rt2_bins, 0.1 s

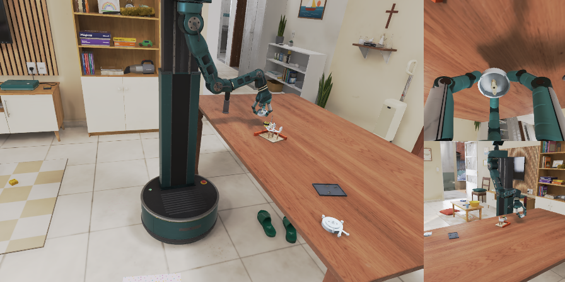R 63 492 77, -29 22 -93, -91 -37 19, 54, tips 0 -36 152, 30 17 152, -30 17 152. Base. Camera 1449 -385 627, -83 33 -44, 34 94 8

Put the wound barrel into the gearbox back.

0 130 132 133 132 140 109 188 128 128 128 128 128 128 128 128 128 128 128 128
